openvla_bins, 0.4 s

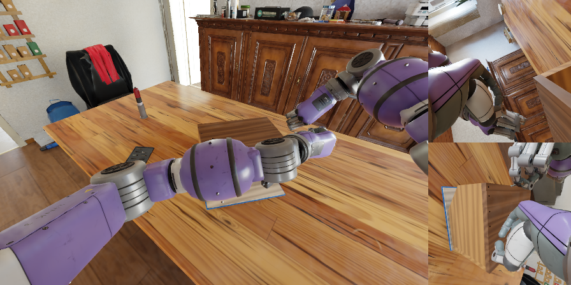R 262 -70 570, -24 17 96, -73 61 -29, 1, tips 18 35 107, 18 59 108, 6 43 74, -10 40 66. L 257 -22 475, 22 -42 88, -97 -14 17, 0, tips 18 -40 106, 19 -53 108, 6 -44 70, -10 -41 62. Base. Head 7 39. Camera 564, 0 -77 -64

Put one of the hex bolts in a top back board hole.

128 128 128 128 128 128 5 128 128 128 128 128 128 128 128 128 128 128 128 128 142 139 128 128 128 1 128 128 128 128 128 128 128 128 128 128 128 129 128 128 128 128 128
